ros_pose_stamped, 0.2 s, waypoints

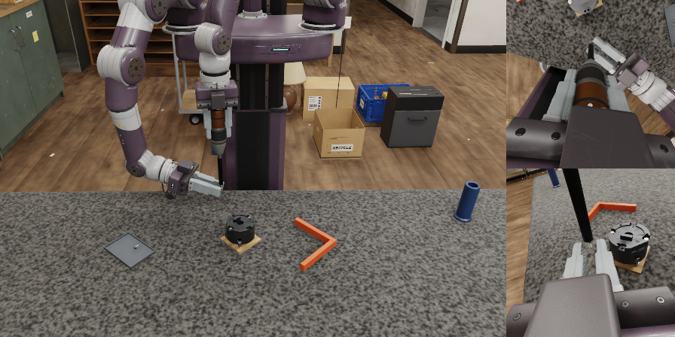R 342 -105 108, 26 94 -22, 96 -27 0, 16. L 345 -95 280, -1 0 -100, 14 -99 0, 37. Base. Camera 1277 -32 748, -85 2 -53, 2 100 0
right_pose: {position: {x: 0.3416, y: -0.1052, z: 0.1080}, orientation: {x: -0.622, y: -0.471, z: -0.498, w: 0.380}}
right_gripper: {position: 0.0163}
left_pose: {position: {x: 0.3450, y: -0.0952, z: 0.2796}, orientation: {x: -0.997, y: -0.072, z: 0.004, w: 0.002}}
left_gripper: {position: 0.0371}
base: {forward: 0.0000, left: 0.0000, turn_left: 0.000}

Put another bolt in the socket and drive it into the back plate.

right_pose: {position: {x: 0.3416, y: -0.1052, z: 0.1080}, orientation: {x: -0.621, y: -0.472, z: -0.498, w: 0.379}}
right_gripper: {position: 0.0131}
left_pose: {position: {x: 0.3450, y: -0.0952, z: 0.2811}, orientation: {x: -0.997, y: -0.072, z: 0.004, w: 0.002}}
left_gripper: {position: 0.0271}
base: {forward: 0.0000, left: 0.0001, turn_left: 0.000}
